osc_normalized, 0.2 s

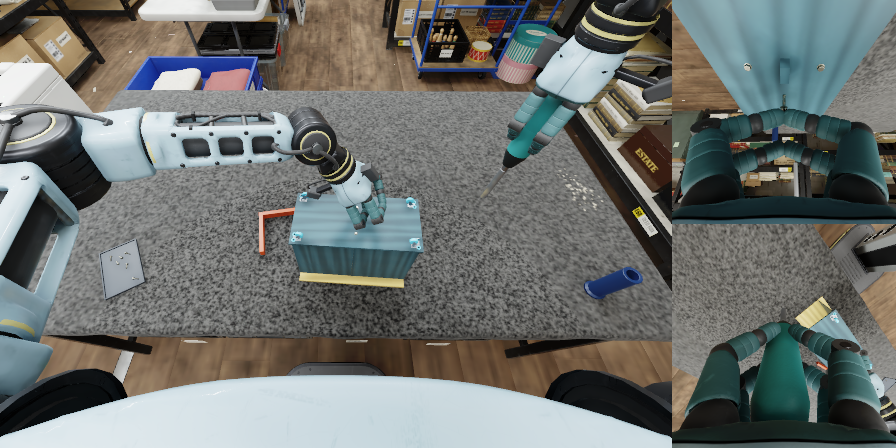R 452 -294 1159, 1 0 -100, -71 71 -1, 7, tips 21 -11 128, 19 12 129, -19 7 128, -19 -10 128. L 436 -86 985, -4 -56 -83, 100 -7 0, 0, tips 19 6 109, 19 -6 109, -19 -5 109, -19 6 109. Base. Head 0 58. Camera 123 -2 1438, 53 0 -85, 0 -100 0

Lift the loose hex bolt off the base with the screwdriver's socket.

[0.000, 0.000, 0.000, 0.000, 0.000, 0.000, 1.00, 0.000, 0.000, 0.000, 0.000, 0.000, 0.000, 0.000, 0.000, 0.000, 0.000, 0.000, 0.000, 0.001, -0.001, -0.002, -0.013, 0.001, 0.000, 1.00, 0.000, 0.000, 0.000, 0.000, 0.000, 0.000, 0.000, 0.000, 0.000, 0.000, 0.000, 0.000, 0.000, 0.000, 0.000, 0.000, 0.000]
